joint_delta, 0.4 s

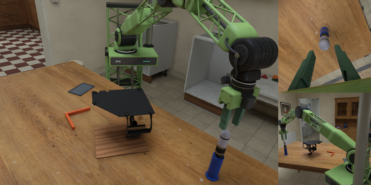R joints -13 57 54 0 69 -4, 1084 244 242, 0 0 -100, -30 96 0, 46. Torso joints 651. Base. Camera 1568 -140 643, -86 15 -48, 14 99 5

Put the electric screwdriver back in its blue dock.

R500498495500508500500 B500500500
